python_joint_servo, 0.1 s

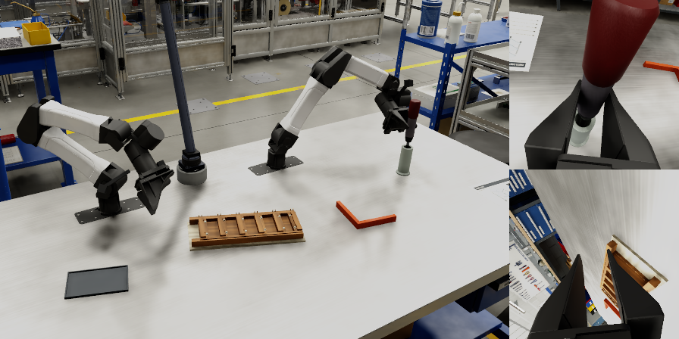R joints 46 -58 158 31 118 -59, 272 -242 107, 79 15 -59, -60 4 -80, 30. L joints -78 33 83 65 21 89, 318 660 181, 91 -21 -36, -22 -97 -1, 29. Camera 1417 -640 873, -75 47 -48, 52 85 2
right.servo_j([0.801, -1.004, 2.758, 0.543, 2.053, -1.031])
right.gripper.move(0.030)
left.servo_j([-1.353, 0.570, 1.446, 1.138, 0.371, 1.550])
left.gripper.move(0.029)

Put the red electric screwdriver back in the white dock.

left.servo_j([-1.353, 0.577, 1.475, 1.100, 0.371, 1.550])
left.gripper.move(0.019)
